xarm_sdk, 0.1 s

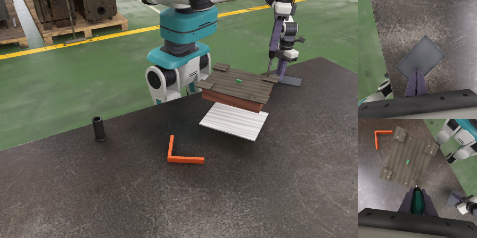R 530 -70 322, -4 -3 -100, -51 86 -1, 27. L 436 258 16, 0 0 -100, 95 -31 0, 2. Base. Camera 1045 -1125 802, -56 58 -59, 72 69 0
right.set_servo_cartesian([529.7, -69.8, 322.3, -179.7, -2.6, -149.1])
right.set_gripper_position(178)
left.set_servo_cartesian([436.0, 258.2, 15.9, -179.9, -0.1, 72.1])
left.set_gripper_position(11)
base.move(0.0, 0.0, 0.0)

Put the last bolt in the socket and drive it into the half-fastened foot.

right.set_servo_cartesian([529.8, -69.4, 322.3, -179.8, -2.4, -149.1])
right.set_gripper_position(0)
left.set_servo_cartesian([436.5, 257.0, 27.1, -179.9, 0.0, 71.8])
left.set_gripper_position(0)
base.move(0.0, -0.1, 0.0)
